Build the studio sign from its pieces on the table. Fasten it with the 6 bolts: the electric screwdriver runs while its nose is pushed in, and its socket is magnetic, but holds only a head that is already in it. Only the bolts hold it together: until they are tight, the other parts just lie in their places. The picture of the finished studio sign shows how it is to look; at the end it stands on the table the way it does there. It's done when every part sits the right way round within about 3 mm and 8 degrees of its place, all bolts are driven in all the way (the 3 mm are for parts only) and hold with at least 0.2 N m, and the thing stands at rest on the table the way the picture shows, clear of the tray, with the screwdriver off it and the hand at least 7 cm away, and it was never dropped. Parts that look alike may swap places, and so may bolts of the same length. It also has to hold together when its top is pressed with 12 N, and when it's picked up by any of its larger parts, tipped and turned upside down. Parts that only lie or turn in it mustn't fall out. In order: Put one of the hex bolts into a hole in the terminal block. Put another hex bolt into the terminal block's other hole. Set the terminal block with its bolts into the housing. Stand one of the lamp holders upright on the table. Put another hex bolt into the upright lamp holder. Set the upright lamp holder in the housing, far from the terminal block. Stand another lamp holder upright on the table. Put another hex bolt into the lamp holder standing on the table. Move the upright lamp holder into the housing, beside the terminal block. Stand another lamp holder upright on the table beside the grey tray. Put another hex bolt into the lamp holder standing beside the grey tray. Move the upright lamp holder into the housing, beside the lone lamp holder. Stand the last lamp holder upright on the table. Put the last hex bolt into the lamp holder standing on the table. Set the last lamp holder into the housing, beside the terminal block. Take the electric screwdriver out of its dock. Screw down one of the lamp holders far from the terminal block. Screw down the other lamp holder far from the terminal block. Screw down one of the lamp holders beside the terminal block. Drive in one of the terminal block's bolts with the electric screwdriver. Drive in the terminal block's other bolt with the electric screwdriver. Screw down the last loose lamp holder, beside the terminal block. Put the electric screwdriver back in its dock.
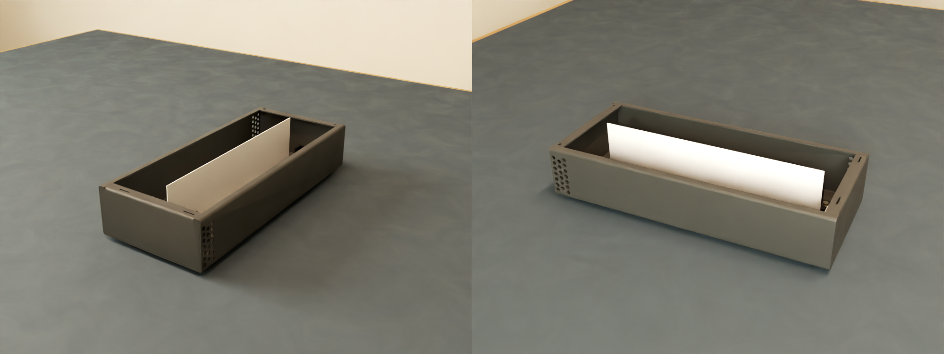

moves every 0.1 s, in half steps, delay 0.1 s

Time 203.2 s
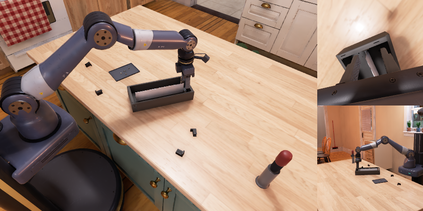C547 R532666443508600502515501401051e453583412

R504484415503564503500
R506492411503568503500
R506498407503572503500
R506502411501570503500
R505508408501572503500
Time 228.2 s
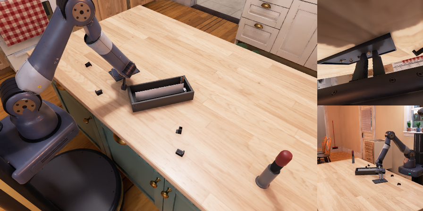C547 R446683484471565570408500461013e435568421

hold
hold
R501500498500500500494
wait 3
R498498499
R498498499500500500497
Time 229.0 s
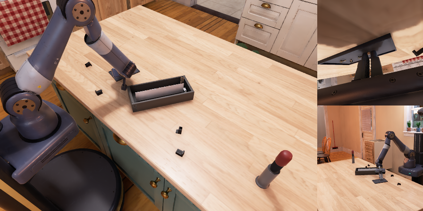C547 R446683484470565570408500461007e435568421

hold
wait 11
R501496498
R502490496
R506476492500498496500
R509464484500496489500
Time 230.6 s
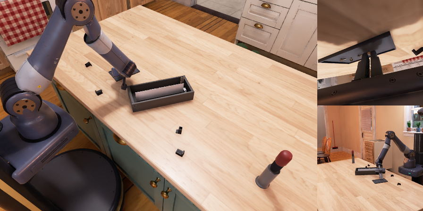C547 R447681483470565570408501461006e434567421

R517454470496496483500
R527444457493494475500
R541444441489490469500
R550450430487490466500
R557460424483490464500
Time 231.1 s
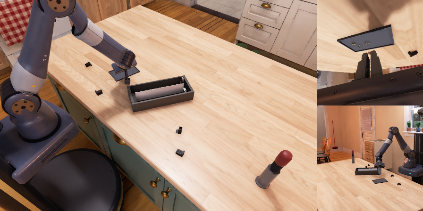C547 R454668472481574564413518454006e426556411

R558468423479490463500
R560476422475490463500
R560478417475490463500
R561482415474490465500
R563486416471490468500
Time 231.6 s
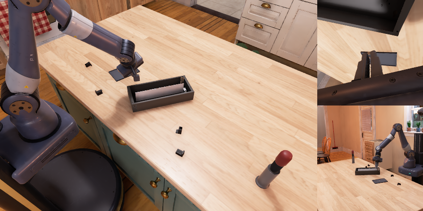C547 R471660451504588547427535441006e417547399

R565490415468488469500
R567494411468488469500
R570496410469490471500
R571498411467490475500
R567506411467488477500
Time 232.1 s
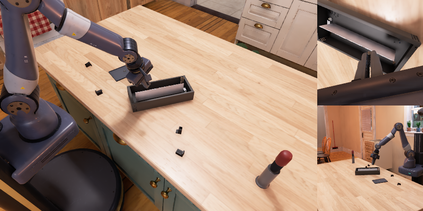C547 R489658427527594523444535424006e414545394

R563510410468486479500
R558516412469486482500
R555520415468486484500
R554526421469486486500
R554534425470486489500
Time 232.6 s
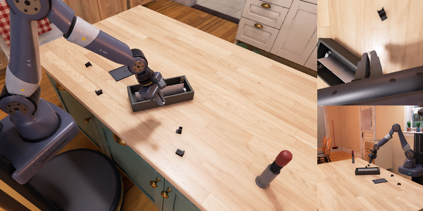C547 R505661404541591500460518410006e421548391

R550542435473486492500
R544548443478488495500
R532546457484492497500
R521538472489494500500
R512526483494496499500
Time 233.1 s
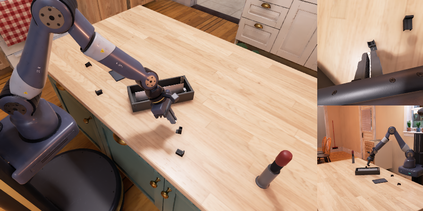C547 R517672389547588487471501404006e434556389

R506516492
R501508498
hold
hold
hold
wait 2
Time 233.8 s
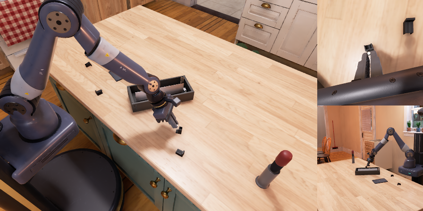C547 R518676387547587486472500404006e438559389

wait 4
R500502500
R499508502
R499510502
R497510501
R498510499
R497512501
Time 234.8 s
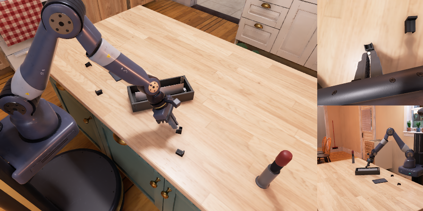C547 R518678388547587486472500404006e439560389

R497512501
R498510499
R498508499
R501508498
R501506498
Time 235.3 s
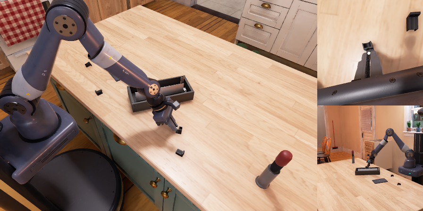C547 R518681388547587486472500404006e441562390

R501504498
R501504498
R501504498
R500502500
R502500501
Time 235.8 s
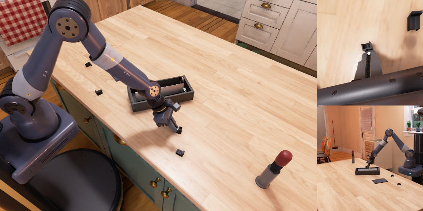C547 R519683387547587486472500404006e442563389

R503500499
R503500497
R501500498
R497502501
hold
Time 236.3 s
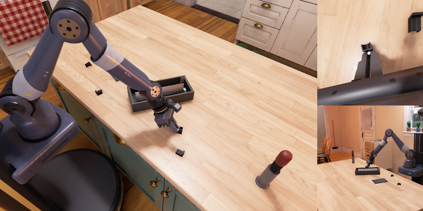C547 R520683387547587486472500404006e443563389

R497502501
hold
R497502501
R500504500
R500506500
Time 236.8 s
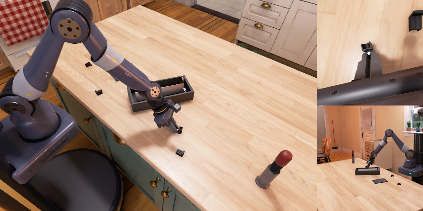C547 R519684387547587486472500404006e443564390

R500508500
R500510500
R500500500
hold
hold
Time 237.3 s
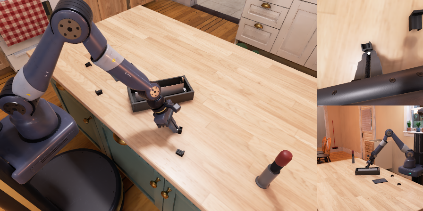C547 R519684387547587486472500404006e443564390

hold
hold
hold
R498500499500500500506
hold
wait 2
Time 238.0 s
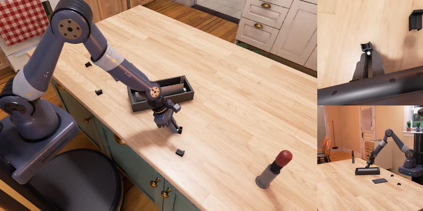C547 R519684387547587486472500404012e443564390

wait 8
R497494501
R497488501
R497480501502504501500
R496474498503510499500
R497468497506520501500
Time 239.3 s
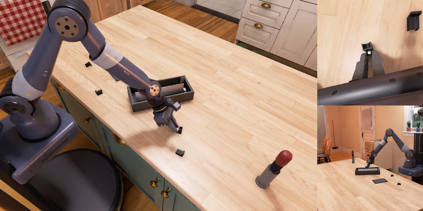C547 R519681388547587486470501405012e442562390

R498466495510530502514
R502466494516544503500
R505472493518554504500
R508478497522560505500
R507486499523562508500
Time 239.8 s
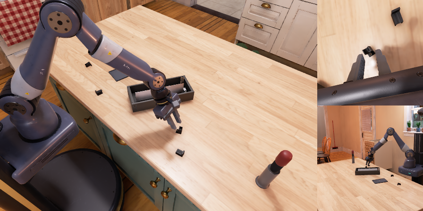C547 R519673386538590481437511423026e438559389

R506492496523562508500
R506494496522560510500
R507496499521560511500
R509498500523562512500
R507500499523562512500
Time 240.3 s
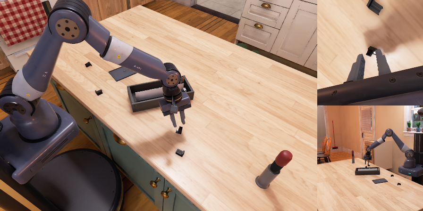C547 R521671386519597484404515474026e442563388

R504500500522558514500
R503500503520550515500
R504500502517540512500
R502500501512528507500
R500500500507518505500
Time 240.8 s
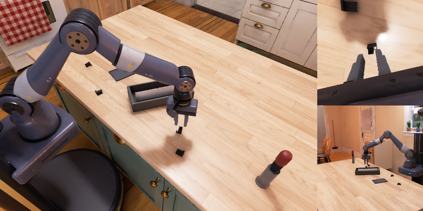C547 R523671386503600498403503523026e449569385

R500500500503508503500
hold
R497498501
R497498501
hold
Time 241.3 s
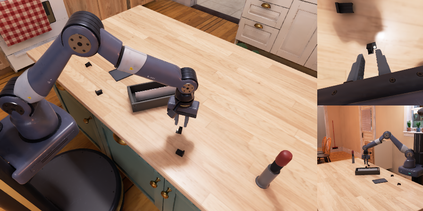C547 R523671386500600500404501528026e450571384

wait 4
R498498499500500500496
R498502499
R498508499
R500520500500502500500
R501530498500504500500
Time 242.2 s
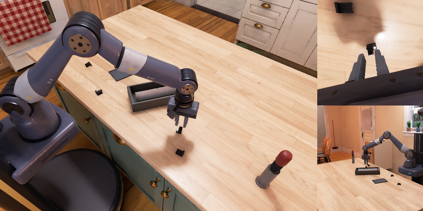C547 R523673386500600500404501528022e450571384

R500532500
R499530502500502500500
R499520502
R497510501
R497504501
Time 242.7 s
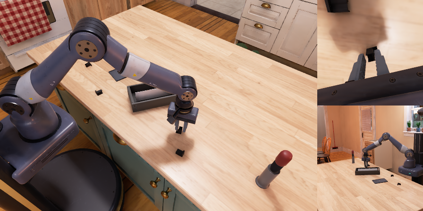C547 R523680386500600500405500530022e453575384

hold
hold
R498498499501500498489
hold
hold
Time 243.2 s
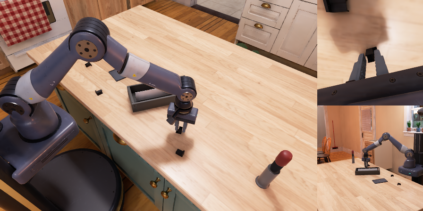C547 R523681386501600500405501530016e453575384

hold
hold
R498498499500500500497
R498498499500500500497
R500498500500500500497
R499498502500500500497
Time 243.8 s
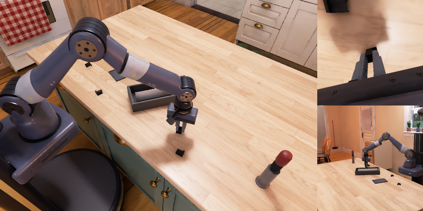C547 R523681386501600500405501530014e453575384

R497500501498500499497
R498500499498500499497
R498498499500500500497
R498498499500500500497
R500498500500500500497
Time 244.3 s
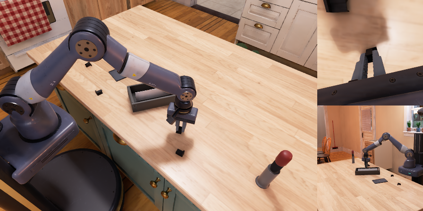C547 R523681386501600499405501530014e453575384

R500498500500500500497
R498498499500500500497
R498494499500500500497
R497488501500500500497
R493474506500498500506
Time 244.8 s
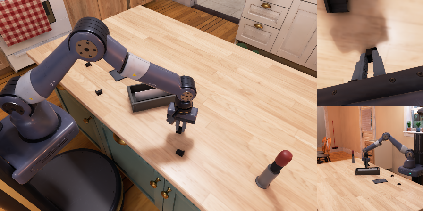C547 R523680386501600499405501530014e453575384

R486458511500494500500
R473444523500490500500
R459438534500484500500
R445438546500478500500
R432444551502474501500
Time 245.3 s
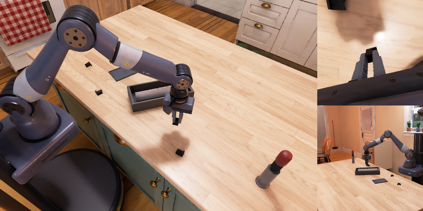C547 R518669391501600499403501523014e446566386

R426458559501472503500
R421468566499470502500
R418480567500470500500
R419490565502470501500
R418504567501470503500
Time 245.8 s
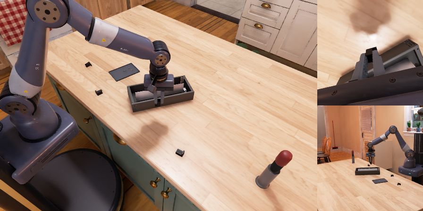C547 R498659407501600499400501497014e429553393

R422514564501472503500
R434526552502476501500
R454534537500482500500
R472544520500490500500
R487550510502496501500
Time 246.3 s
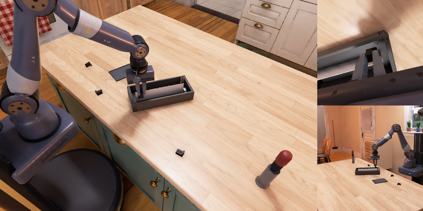C547 R480664422500600500404500473014e421549398

R497548503
R498542499
R499530497
R501518498
R500510500
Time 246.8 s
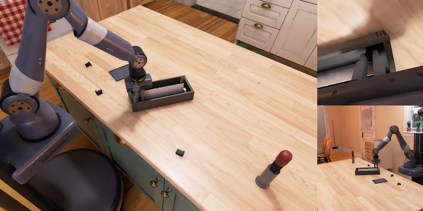C547 R478675423500600500404500471014e427553402

hold
hold
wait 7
R499500497
R498500495
hold
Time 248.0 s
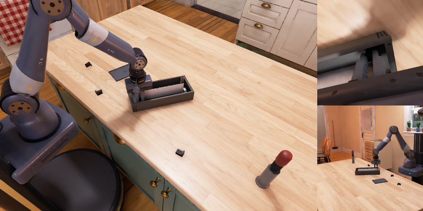C547 R478677423500600500404500471014e428554402

R499502497
R500504500
R500506500
R498504499
R498504499
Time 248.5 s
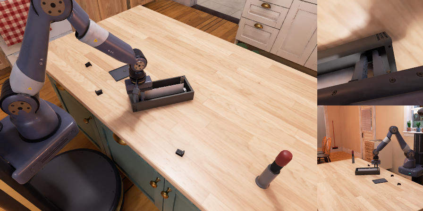C547 R478678423500600500404500471014e428554402

R498504499
R500506500
R498506499
R498506499
R498508499
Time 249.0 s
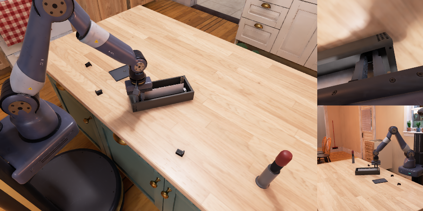C547 R478679423500600500404500471014e429555402

R499510497
R500500500
hold
R498500499
hold
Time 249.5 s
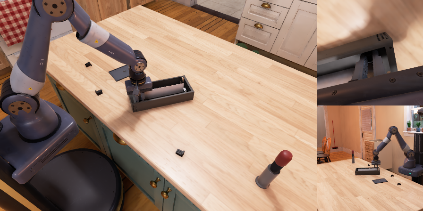C547 R478679423500600500404500471014e429555402

hold
hold
R498500499500500500514
R498500499500500500506
hold
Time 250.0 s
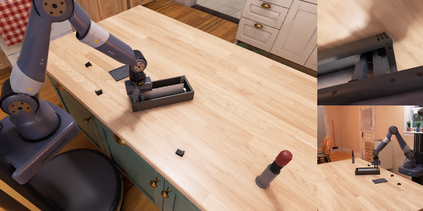C547 R478679423500600500404500471017e429555402

hold
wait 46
R500496500
R500492500
R498482499
R497470497
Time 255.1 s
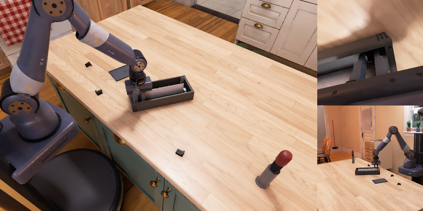C547 R478678423500600500404500471020e428554402

R492456499501494498500
R485446504501486498500
R476446511500474496500
R463450515501460494500
R451462518501450494540
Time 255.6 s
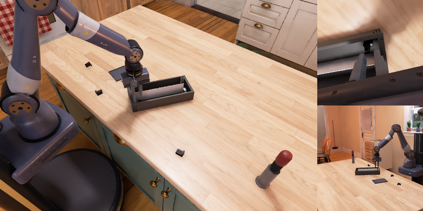C547 R474667424502600501408502461020e419548399

R439474519501440492540
R432486521501434494540
R428492521501432494537
R429496522500432496500
R434500521498432495500
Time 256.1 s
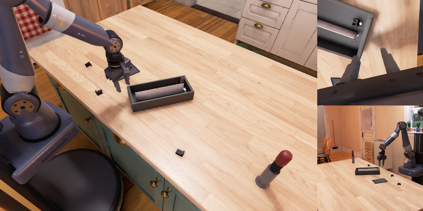C547 R458661429508600504444508417051e403542396

R438504523497432497500
R440508522497432497500
R439514519497432497500
R439520519496432498500
R439528519495432502500
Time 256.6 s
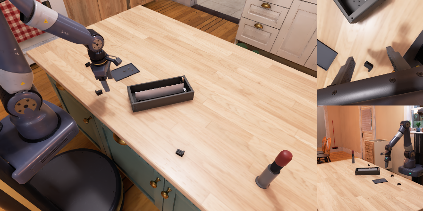C547 R441662435509599506506506400070e394540395

R442534518494434504500
R445536515494440504500
R454536511491450505500
R463532506491460505500
R475524502496474505500
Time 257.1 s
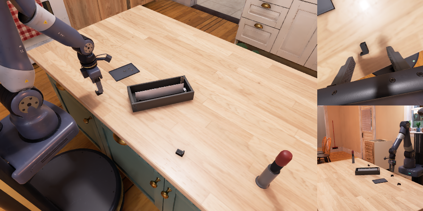C547 R426671440504600503560500420070e396541402

R487514501498486504500
hold
hold
hold
hold
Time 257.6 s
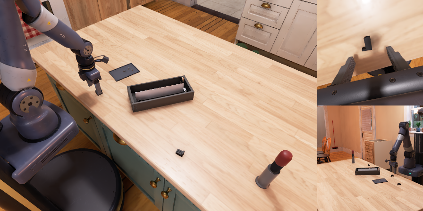C547 R422675441501600501570500429070e397543406

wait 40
R500500500500500500474
R501500498497502503500
R503498499490502509500
R504498502482504516500
R504498502474506524500
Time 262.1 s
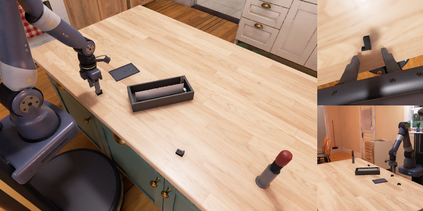C547 R422675441497600496569499428044e398543407

R505498504467508536500
R506496507461508544500
R506496507457508549500
R504496506456508551500
R504496506462506547500
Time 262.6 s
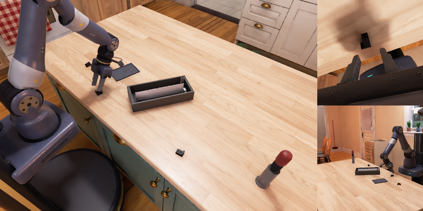C547 R424674442460584464564498423044e413554422

R504496506469504541500
R506498502478502532500
R504500502486502522500
R500500500492502514500
R498500499496500505500
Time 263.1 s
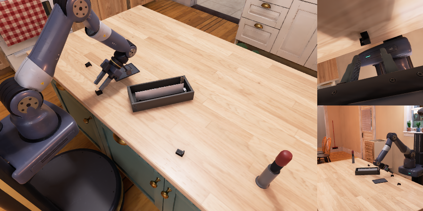C547 R425673444437558449562499422044e427571434

hold
hold
R501500498
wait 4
R499498497500500500478
R499502497
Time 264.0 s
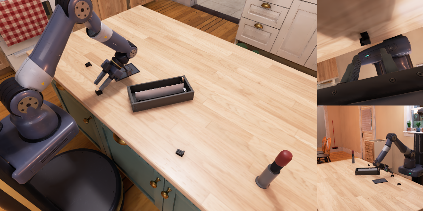C547 R425674444436557448562499422044e428573435

R498510499
R498520499
R501530498
R501532498
R501530498
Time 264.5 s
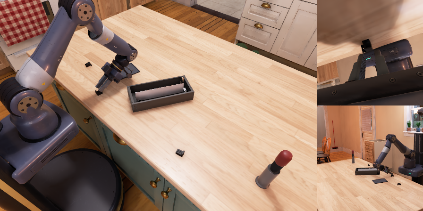C547 R425679443436557448562499422022e429576437

R501520498503500499500
R499510497
R498504499
hold
hold
